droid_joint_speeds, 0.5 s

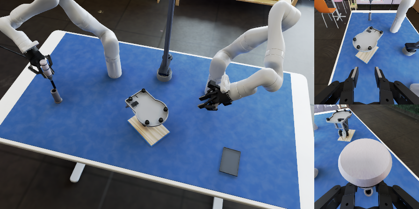R joints -53 34 22 91 -42 98 -32, 367 -576 259, 34 67 -66, 89 -45 0, 35. L joints -70 29 -68 98 -20 75 100, 418 270 350, 0 -72 -70, -100 0 0, 39. Camera 1166 220 1309, -57 -13 -81, -24 97 2

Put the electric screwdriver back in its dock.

[-0.08, 0.26, -0.02, 0.07, -0.08, -0.21, 0.20, 1.00, 0.00, 0.00, 0.00, 0.00, 0.00, 0.00, 0.00, 0.55]
